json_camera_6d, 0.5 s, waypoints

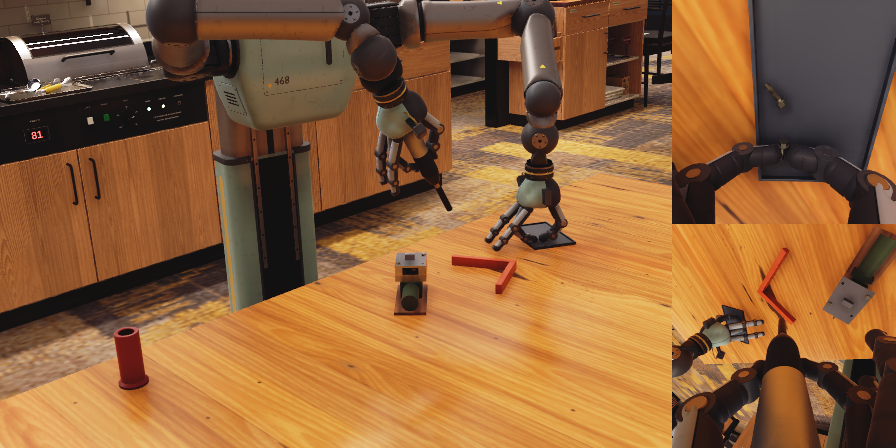R 158 -119 1567, 41 68 61, -81 58 -9, 20, tips 0 -20 144, 23 77 145, 0 18 145, -23 77 145. L 437 40 1857, 6 95 32, 99 -10 12, 4, tips 0 12 129, 23 -102 129, 0 -9 129, -23 -100 131. Base. Camera 660, -6 -95 -32
{"right": {"position": [0.158, -0.119, 1.567], "rotation": [0.418, 0.460, -0.783, -0.811, 0.577, -0.094], "gripper": 0.020, "thumb": [0.000, -0.020, 0.144], "index": [0.023, 0.077, 0.145], "middle": [0.000, 0.018, 0.145], "ring": [-0.023, 0.077, 0.145]}, "left": {"position": [0.437, 0.040, 1.857], "rotation": [-0.150, -0.306, 0.940, 0.987, -0.101, 0.125], "gripper": 0.004, "thumb": [0.000, 0.012, 0.129], "index": [0.023, -0.102, 0.129], "middle": [0.000, -0.009, 0.129], "ring": [-0.023, -0.100, 0.131]}, "base": [0.000, 0.000, 0.000]}

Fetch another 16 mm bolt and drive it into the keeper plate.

{"right": {"position": [0.158, -0.120, 1.566], "rotation": [0.416, 0.461, -0.784, -0.813, 0.574, -0.094], "gripper": 0.005, "thumb": [0.000, 0.006, 0.131], "index": [0.023, 0.077, 0.145], "middle": [0.000, -0.021, 0.122], "ring": [-0.023, 0.077, 0.145]}, "left": {"position": [0.437, 0.042, 1.858], "rotation": [-0.151, -0.308, 0.939, 0.987, -0.104, 0.124], "gripper": 0.000, "thumb": [0.000, 0.008, 0.129], "index": [0.023, -0.101, 0.131], "middle": [0.000, -0.005, 0.129], "ring": [-0.023, -0.101, 0.130]}, "base": [0.000, -0.001, 0.000]}
